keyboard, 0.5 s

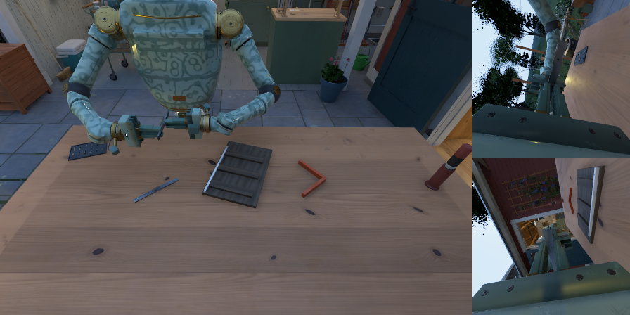R -270 504 656, 100 0 -1, 0 100 0, 14. L -244 504 706, -100 1 1, 1 100 0, 7. Base. Camera 690, 1 69 72, 100 -1 0

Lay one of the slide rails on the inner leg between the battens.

R> w1 z26 L> x6
